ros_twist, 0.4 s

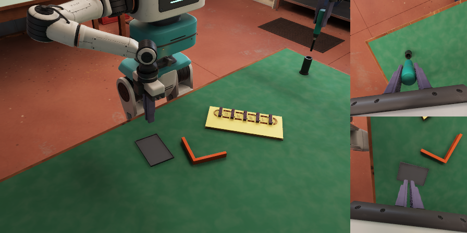R 347 -301 147, -1 0 -100, 100 -9 -1, 8. L 398 651 275, 1 0 -100, 97 -23 1, 35. Base. Camera 1063 -785 854, -59 50 -63, 63 77 1

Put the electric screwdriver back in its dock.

right_twist: {linear: {x: 0.000, y: 0.000, z: 0.000}, angular: {x: 0.00, y: 0.00, z: 0.00}}
right_gripper: {position: 0.009}
left_twist: {linear: {x: 0.002, y: 0.001, z: -0.071}, angular: {x: 0.00, y: 0.00, z: 0.00}}
left_gripper: {position: 0.024}
cmd_vel: {linear: {x: 0.000, y: 0.000}, angular: {z: 0.000}}
